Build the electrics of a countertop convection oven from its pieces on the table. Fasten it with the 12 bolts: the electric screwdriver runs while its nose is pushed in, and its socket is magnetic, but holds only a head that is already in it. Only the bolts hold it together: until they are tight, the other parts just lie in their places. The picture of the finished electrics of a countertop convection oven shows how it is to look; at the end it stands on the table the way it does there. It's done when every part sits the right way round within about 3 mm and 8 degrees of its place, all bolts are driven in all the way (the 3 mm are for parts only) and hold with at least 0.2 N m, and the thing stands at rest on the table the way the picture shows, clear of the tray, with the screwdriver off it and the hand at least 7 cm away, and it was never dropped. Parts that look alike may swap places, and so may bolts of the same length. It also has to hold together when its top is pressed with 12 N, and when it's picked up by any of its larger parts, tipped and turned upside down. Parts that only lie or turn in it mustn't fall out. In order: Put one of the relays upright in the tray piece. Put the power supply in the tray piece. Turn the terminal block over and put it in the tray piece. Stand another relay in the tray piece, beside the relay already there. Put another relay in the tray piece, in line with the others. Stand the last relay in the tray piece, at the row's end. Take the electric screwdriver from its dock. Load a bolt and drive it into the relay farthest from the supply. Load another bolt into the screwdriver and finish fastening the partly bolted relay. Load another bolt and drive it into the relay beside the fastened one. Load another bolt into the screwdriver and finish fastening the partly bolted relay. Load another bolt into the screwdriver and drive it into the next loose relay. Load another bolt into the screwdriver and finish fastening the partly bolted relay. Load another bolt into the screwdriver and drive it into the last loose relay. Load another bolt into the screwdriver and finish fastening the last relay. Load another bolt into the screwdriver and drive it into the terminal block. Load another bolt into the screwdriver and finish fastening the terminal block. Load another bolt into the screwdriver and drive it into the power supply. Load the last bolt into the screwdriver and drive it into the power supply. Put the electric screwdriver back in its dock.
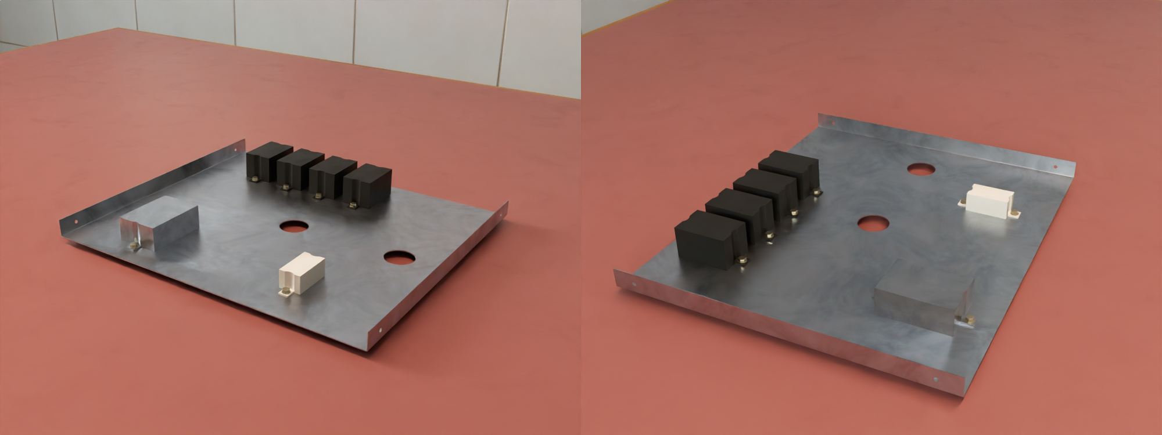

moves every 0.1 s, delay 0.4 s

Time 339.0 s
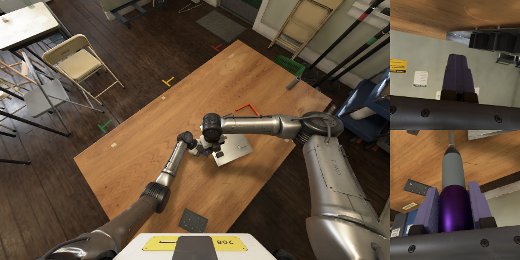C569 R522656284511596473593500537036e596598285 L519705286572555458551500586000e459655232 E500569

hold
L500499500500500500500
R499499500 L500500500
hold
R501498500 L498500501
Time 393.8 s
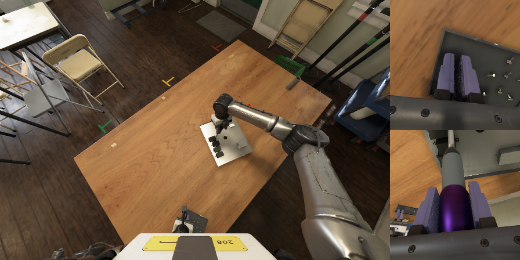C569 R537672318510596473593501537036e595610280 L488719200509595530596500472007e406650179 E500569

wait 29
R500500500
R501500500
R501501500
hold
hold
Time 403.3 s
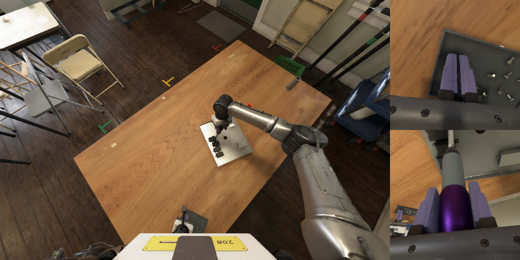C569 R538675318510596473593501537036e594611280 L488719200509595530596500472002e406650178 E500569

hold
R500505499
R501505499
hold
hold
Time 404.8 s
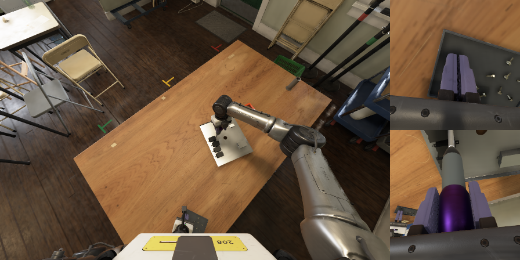C569 R537675318510596472593501537036e594612280 L488719200509595530596500472002e406650178 E500569

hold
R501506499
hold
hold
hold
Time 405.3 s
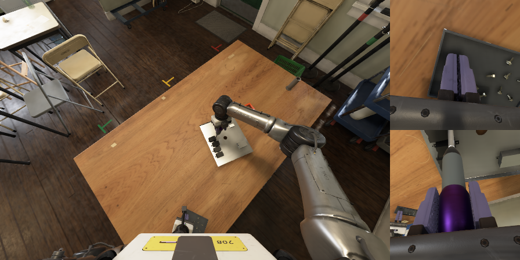C569 R537676318510596472593501537036e594612280 L488719200509595530596500472002e406650178 E500569

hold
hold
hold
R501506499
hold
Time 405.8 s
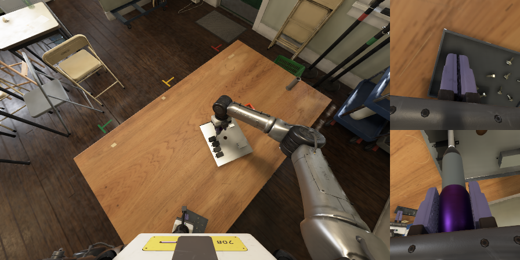C569 R537676318510596472593501537036e594612279 L488719200509595530596500472002e406650178 E500569

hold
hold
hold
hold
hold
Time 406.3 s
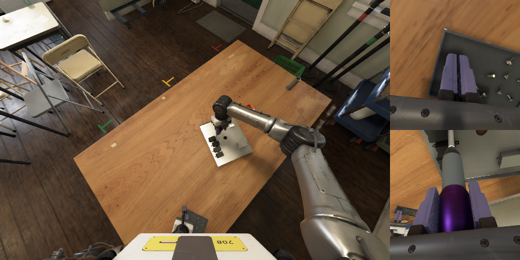C569 R538676318510596472593501537036e594612279 L488719200509595530596500472002e406650178 E500569

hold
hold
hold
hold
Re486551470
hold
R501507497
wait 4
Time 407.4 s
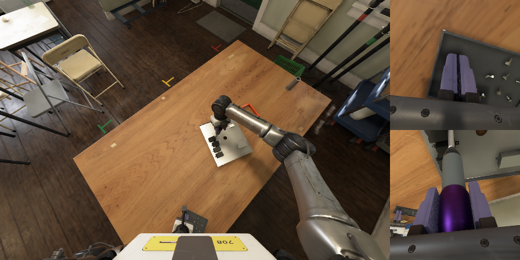C569 R537676318510596473593500537036e590624272 L487719199509595529596500472002e406650178 E500569

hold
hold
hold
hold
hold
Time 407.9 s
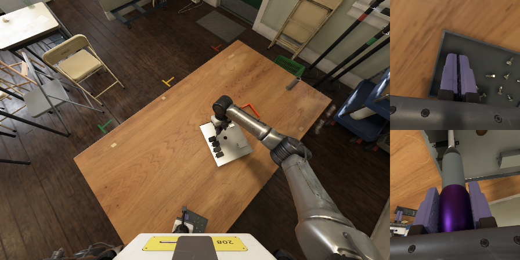C569 R537676318510596473593501537036e590624272 L488719200509595530596500472002e406650178 E500569

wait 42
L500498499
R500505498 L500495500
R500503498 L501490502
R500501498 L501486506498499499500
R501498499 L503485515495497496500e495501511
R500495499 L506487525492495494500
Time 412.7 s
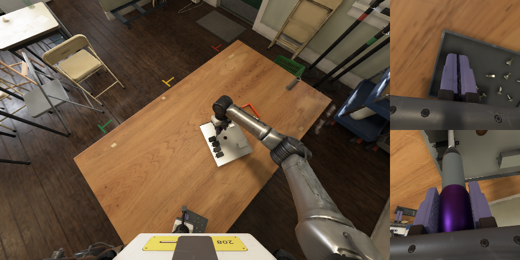C569 R537676318510596473593501537036e590624272 L488718200509595530596499472002e406649178 E500569

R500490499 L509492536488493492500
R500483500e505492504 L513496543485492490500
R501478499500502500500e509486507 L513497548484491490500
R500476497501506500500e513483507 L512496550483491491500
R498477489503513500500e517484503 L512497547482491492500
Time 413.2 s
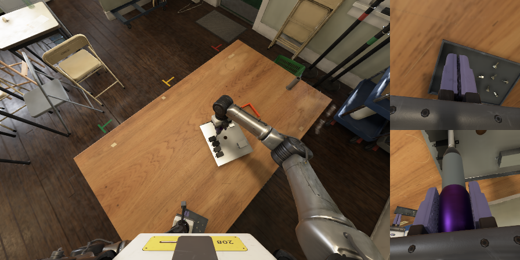C569 R537673317510596474593500537036e591624272 L490712210515597519597489480002e405651184 E500569

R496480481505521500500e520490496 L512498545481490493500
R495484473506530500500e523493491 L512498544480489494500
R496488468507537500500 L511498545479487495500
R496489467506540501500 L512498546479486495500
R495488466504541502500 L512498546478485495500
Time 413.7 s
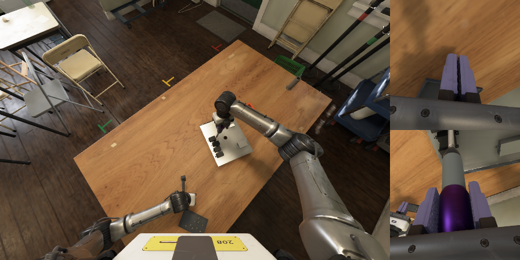C569 R537662313506597477598499520036e599617274 L497710234529595493596471502002e410655202 E500569

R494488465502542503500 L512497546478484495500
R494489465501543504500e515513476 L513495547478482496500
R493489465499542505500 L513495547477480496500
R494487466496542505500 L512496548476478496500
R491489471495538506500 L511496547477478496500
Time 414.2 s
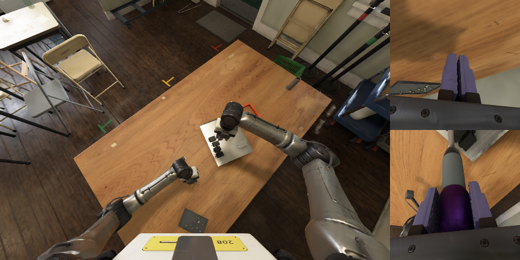C569 R534656296492599486588500452036e609621263 L503709258543584466588471538002e423657220 E500569

R490493478495533505500 L512495545478478496500
R487497489495524504500 L515496534482480497500
R484499500496516503500 L517497521487485498500
R483501508498508502500 L518500507492491499500
R485502511 L517501499
